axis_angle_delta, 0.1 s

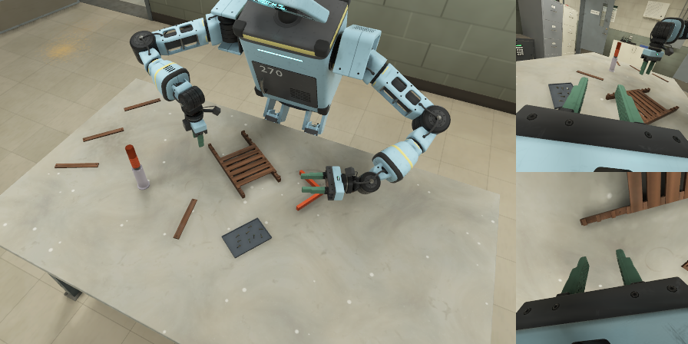R 398 -232 103, -4 -4 -100, 59 81 -5, 46. L 472 238 166, 42 -91 0, -91 -42 0, 46. Base. Camera 1224 425 1118, -58 -28 -76, -43 90 0

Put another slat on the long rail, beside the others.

right position: 0.6 -5.0 -0.2; rotation: 0.08 -0.27 -0.96 0.8
left position: 0.0 0.0 0.0; rotation: -0.70 -0.39 0.60 0.1
